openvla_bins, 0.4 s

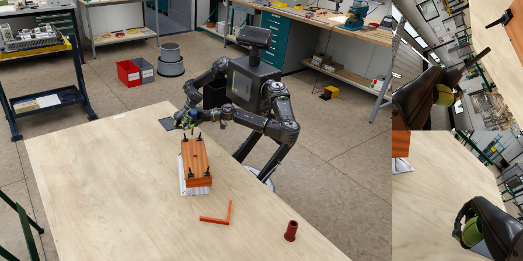R -96 -11 1897, -4 83 55, -91 19 -37, 0, tips 18 39 106, 19 52 108, 7 45 62, -10 43 56, -22 42 51. L -55 -14 1467, -71 60 -37, 69 49 -53, 0, tips 15 -43 124, 17 -53 123, 6 -42 78, -10 -38 74, -23 -36 72. Base. Camera 1103, 2 -83 -56

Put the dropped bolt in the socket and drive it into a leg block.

94 107 172 127 161 151 0 128 128 128 128 128 128 128 128 128 128 128 128 128 128 128 158 127 104 106 112 110 0 128 128 128 128 128 128 128 128 128 128 128 128 128 128 128 128 128 128
